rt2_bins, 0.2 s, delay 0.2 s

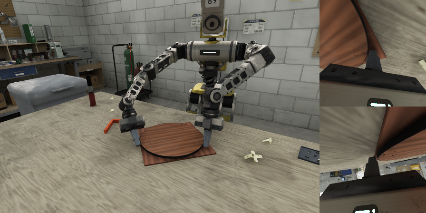R 700 -178 25, 54 58 -62, -73 68 0, 0. L 597 100 25, 26 -2 -97, 7 100 0, 0. Base. Camera 1301 225 481, -84 -40 -37, -42 91 -4

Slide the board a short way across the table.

0 122 126 128 124 132 128 255 122 125 128 129 131 128 255 128 128 128
